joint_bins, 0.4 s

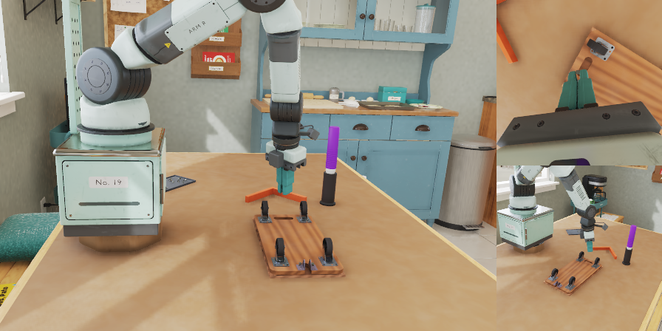R joints 29 54 44 124 105 -24 35, 406 54 99, 9 19 -98, 60 -80 -10, 6. Camera 144 -1026 453, 14 95 -26, 99 -14 4

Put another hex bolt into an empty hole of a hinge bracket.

160 119 113 131 117 138 111 0
